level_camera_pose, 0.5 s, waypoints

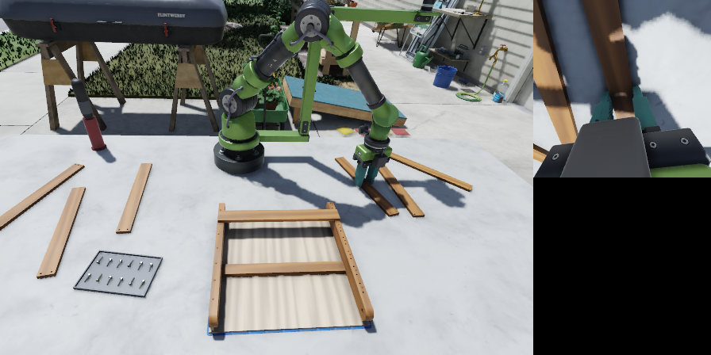R 331 536 725, 0 100 0, -95 0 -33, 32. Camera 551, 3 60 80, 100 -5 0
R583634431500600500405500467032

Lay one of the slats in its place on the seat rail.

R578621424500600500405500468022
